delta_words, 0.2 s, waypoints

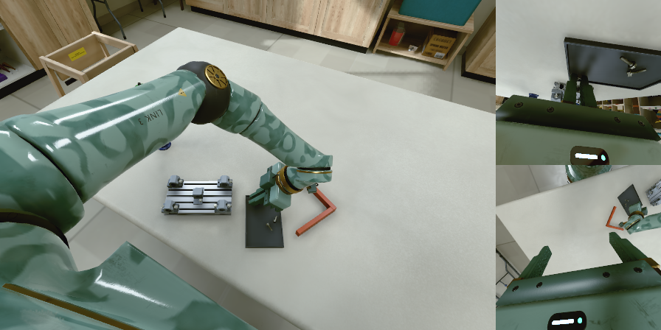R 310 139 95, 0 100 1, -87 0 50, 110. L 18 587 336, -60 80 8, -13 0 -99, 8. Base. Camera 606, 0 79 61, 100 0 0

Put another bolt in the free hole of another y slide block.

R right 0 L right 0 close 8 B500500500
